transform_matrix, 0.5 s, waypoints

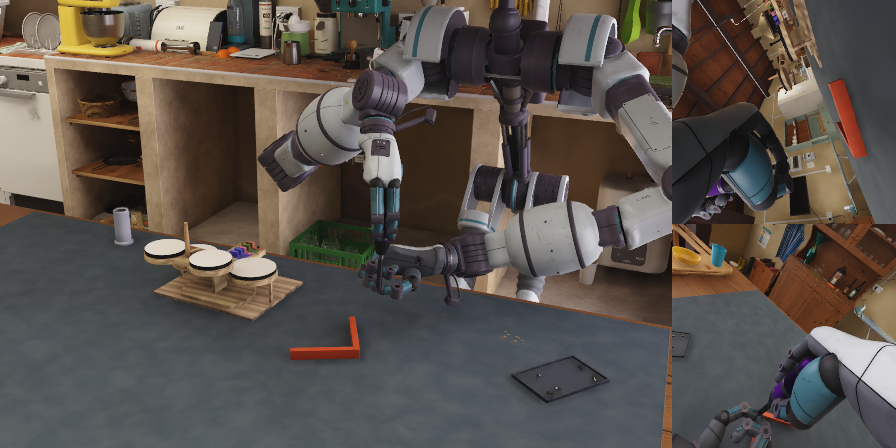R 768 -36 1013, 3 1 -100, 94 34 3, 25, tips 22 35 153, 34 79 154, 10 82 154. L 775 -44 887, 100 0 -6, -2 96 -27, 0, tips 26 -50 133, 28 -65 135, 9 -55 82. Base. Camera 2017 472 1547, -84 -41 -37, -44 90 0
right matrix: -0.343 0.939 0.032 0.768 0.939 0.342 0.012 -0.036 0.000 0.034 -0.999 1.013; gripper: 0.025; thumb: 0.022 0.035 0.153; index: 0.034 0.079 0.154; middle: 0.010 0.082 0.154
left matrix: -0.063 -0.017 0.998 0.775 -0.266 0.964 0.000 -0.044 -0.962 -0.266 -0.065 0.887; gripper: 0.000; thumb: 0.026 -0.050 0.133; index: 0.028 -0.065 0.135; middle: 0.009 -0.055 0.082
base: 0.000 0.000 0.000

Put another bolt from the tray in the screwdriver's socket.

right matrix: -0.342 0.939 0.030 0.768 0.940 0.342 0.012 -0.037 0.001 0.032 -0.999 1.020; gripper: 0.010; thumb: 0.024 0.062 0.144; index: 0.032 0.069 0.151; middle: 0.009 0.066 0.147
left matrix: -0.127 -0.033 0.991 0.775 -0.205 0.979 0.006 -0.044 -0.970 -0.203 -0.131 0.889; thumb: 0.025 -0.053 0.131; index: 0.028 -0.063 0.134; middle: 0.009 -0.055 0.081
